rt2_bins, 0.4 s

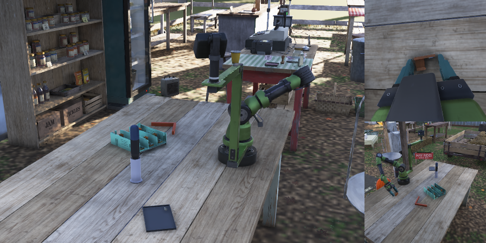R 97 -275 19, 59 8 -80, 13 -99 0, 65. Camera -346 1702 771, 32 -89 -33, -94 -34 1

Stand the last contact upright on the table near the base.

0 128 128 128 128 128 128 189
